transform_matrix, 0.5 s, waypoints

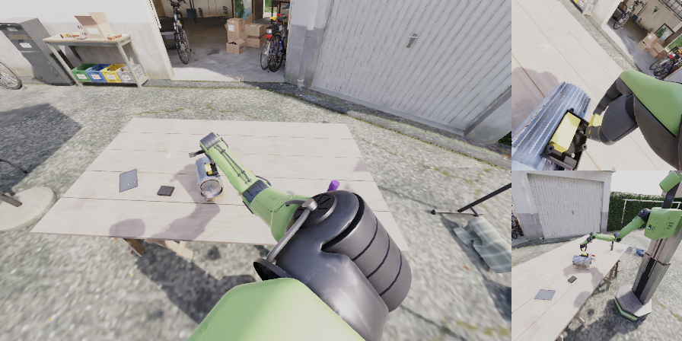R 664 -351 206, 4 -2 -100, 89 -46 4, 10, tips 15 30 124, 15 64 125, 7 45 63, -10 42 57. Base. Head -48 50. Camera 102 -58 825, 43 -48 -77, -74 -67 0
matrix: 0.464 0.885 0.037 0.664 0.886 -0.463 -0.023 -0.351 -0.003 0.043 -0.999 0.206; gripper: 0.010; thumb: 0.015 0.030 0.124; index: 0.015 0.064 0.125; middle: 0.007 0.045 0.063; ring: -0.010 0.042 0.057
base: 0.000 0.000 0.000
head: -0.838 0.871

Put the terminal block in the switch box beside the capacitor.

matrix: 0.469 0.883 0.032 0.664 0.883 -0.468 -0.018 -0.351 -0.001 0.037 -0.999 0.190; gripper: 0.000; thumb: 0.016 0.037 0.123; index: 0.016 0.056 0.123; ring: -0.010 0.041 0.058
head: -0.822 0.878
